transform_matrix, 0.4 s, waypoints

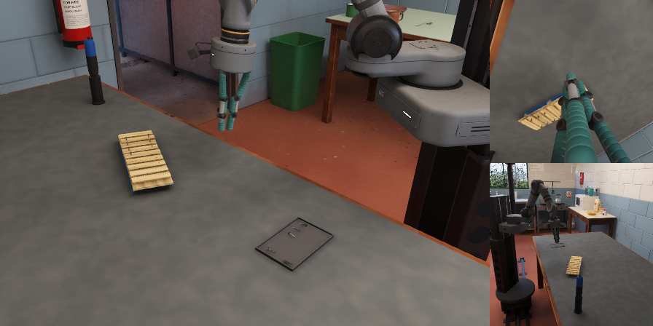R 537 -48 158, 13 5 -99, -38 93 0, 11. Base. Camera 665 941 612, -16 -86 -49, -99 17 1
matrix: -0.916 -0.379 0.128 0.537 -0.376 0.925 0.051 -0.048 -0.138 -0.001 -0.990 0.158; gripper: 0.011
base: 0.000 0.000 0.000

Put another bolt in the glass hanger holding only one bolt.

matrix: -0.914 -0.385 0.130 0.538 -0.381 0.923 0.055 -0.049 -0.141 0.001 -0.990 0.158
base: -0.008 0.011 0.019
